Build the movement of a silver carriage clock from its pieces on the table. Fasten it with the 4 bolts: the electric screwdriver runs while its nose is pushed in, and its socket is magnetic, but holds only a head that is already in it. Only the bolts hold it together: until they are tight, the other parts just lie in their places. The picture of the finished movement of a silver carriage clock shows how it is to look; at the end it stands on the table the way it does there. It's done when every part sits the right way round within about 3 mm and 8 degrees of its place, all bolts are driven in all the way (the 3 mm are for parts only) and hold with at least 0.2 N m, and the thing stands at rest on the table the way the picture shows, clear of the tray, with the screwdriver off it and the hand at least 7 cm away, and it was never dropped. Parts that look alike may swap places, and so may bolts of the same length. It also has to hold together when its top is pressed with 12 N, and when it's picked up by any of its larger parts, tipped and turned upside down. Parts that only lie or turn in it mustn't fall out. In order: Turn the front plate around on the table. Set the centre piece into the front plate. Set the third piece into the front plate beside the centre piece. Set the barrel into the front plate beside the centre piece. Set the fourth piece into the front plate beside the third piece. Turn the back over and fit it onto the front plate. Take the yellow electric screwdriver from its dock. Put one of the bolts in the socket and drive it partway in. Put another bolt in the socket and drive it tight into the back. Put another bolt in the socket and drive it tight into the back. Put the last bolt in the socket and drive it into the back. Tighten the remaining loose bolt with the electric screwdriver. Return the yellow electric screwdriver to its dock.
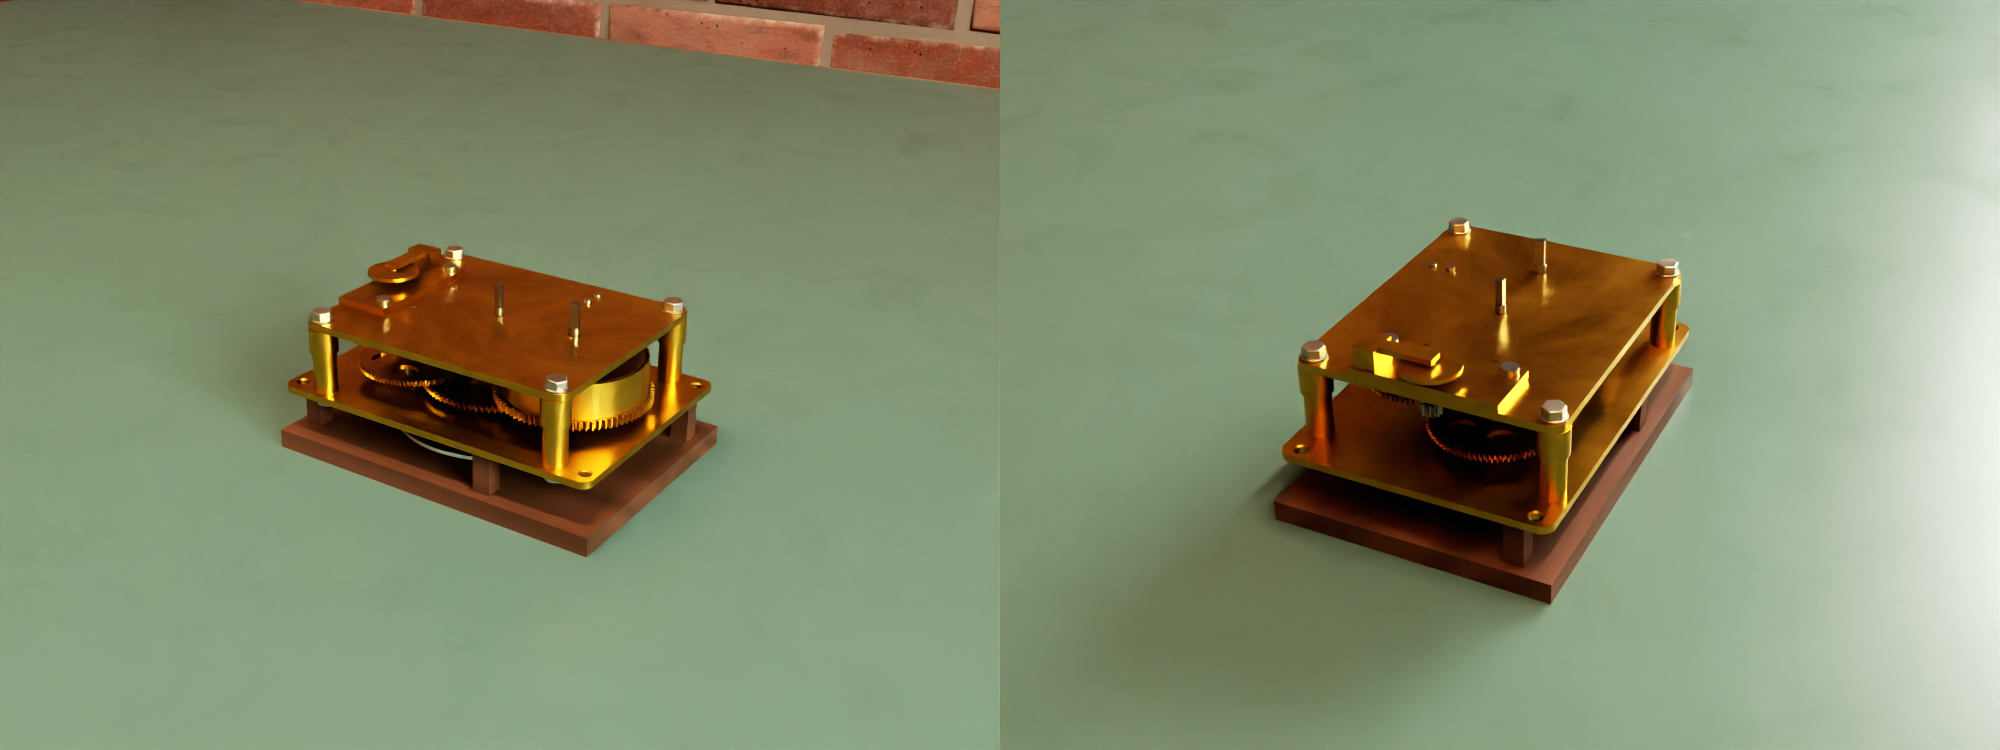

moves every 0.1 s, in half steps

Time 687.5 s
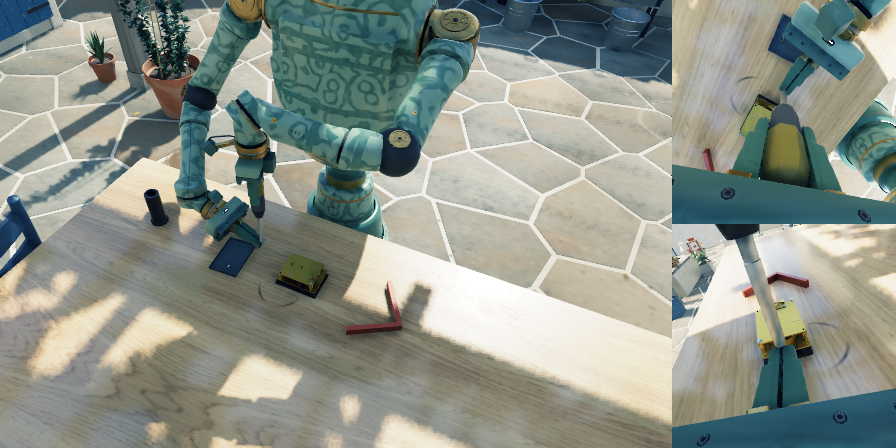C546 R459724447582535454451499413001e411680541 L460686446499600500517500599031e531638430

R502498499 L500500500500536500500
L500500500500538500500
L501500502500538500500
L501498502500536500500
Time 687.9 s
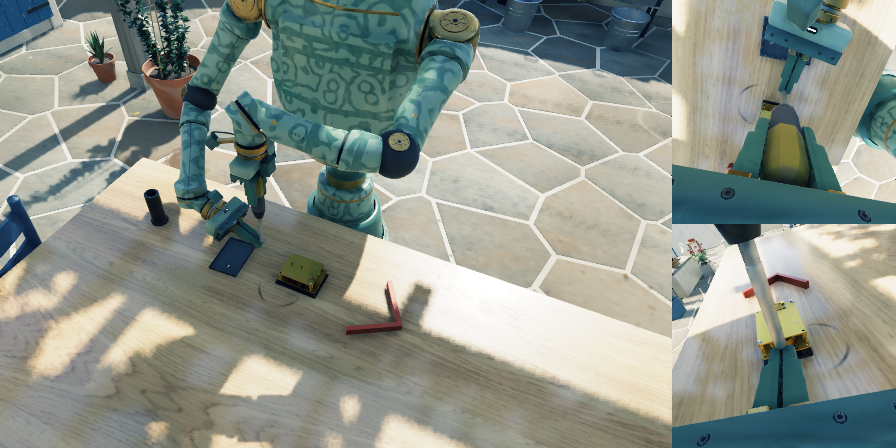C546 R460723447582535454452499413001e411680541 L460686446499600500540500592031e530640431

L501498502500536500500
R502498499 L501498502500536500500e501516506
L501498502500536500500
L501496502500538500500
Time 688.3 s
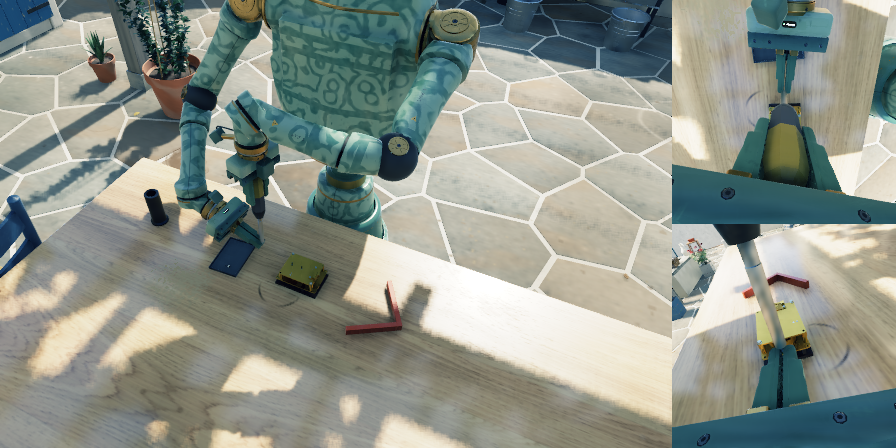C546 R460723446582535454452499413002e411680540 L460686447499600500565501576031e530642432

L501498502501538502500
L501498502501538502500
L501498502500534500500
L499498503500516500500
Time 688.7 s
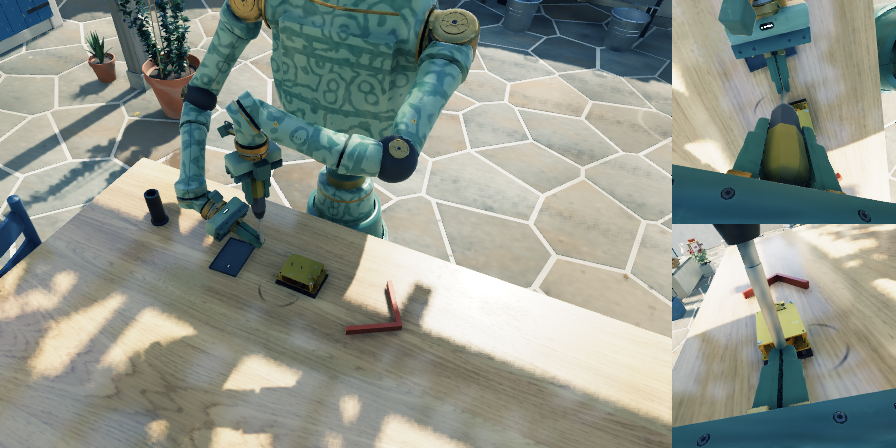C546 R460723446582535454452499413002e411680540 L460686447499600500583501555031e530644433

L499498503500494500500
L500498500501482502500
L500498500501480502500
L500498500501486502500
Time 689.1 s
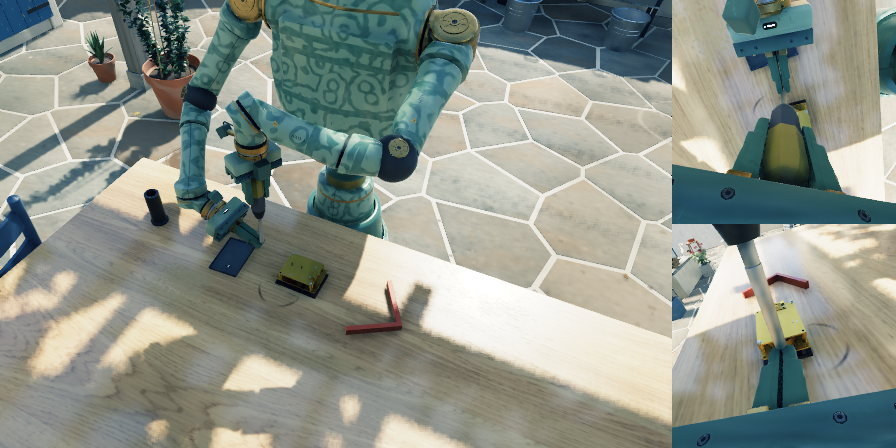C546 R460723446582535454452499413001e411680540 L460686447499600500578501562031e530643432

hold
hold
hold
hold
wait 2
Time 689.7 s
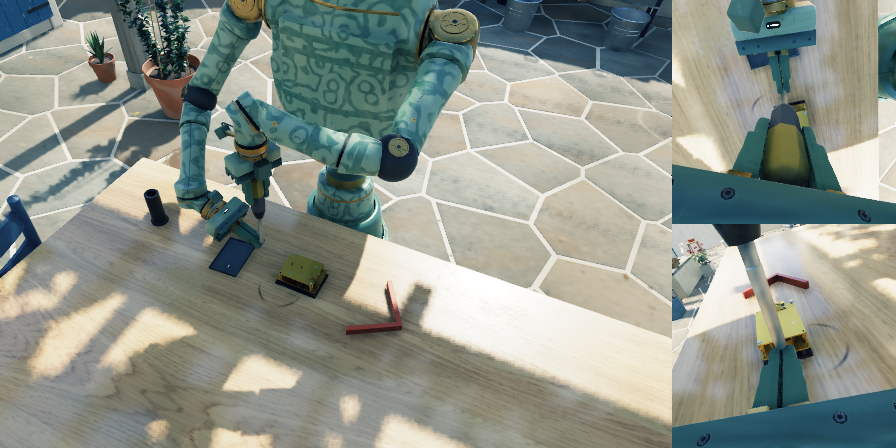C546 R460723446582535454452499413001e411680540 L459686447499600500577501564031e530643432

L501498502500496500500
L501498502500492500500
L501496502501486502500
L501496502501478502500
